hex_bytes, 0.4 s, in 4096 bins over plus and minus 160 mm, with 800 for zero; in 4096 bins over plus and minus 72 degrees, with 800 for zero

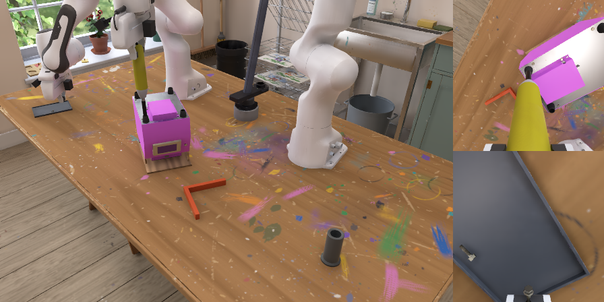R -690 694 1495, 0 100 -1, 6 1 100, 2. L -238 337 1023, 0 100 -1, 21 1 98, 33. Camera 735, 0 54 84, 100 0 0

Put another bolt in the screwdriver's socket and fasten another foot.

7046AC61E87877BA18F227F0803807800800800FFF
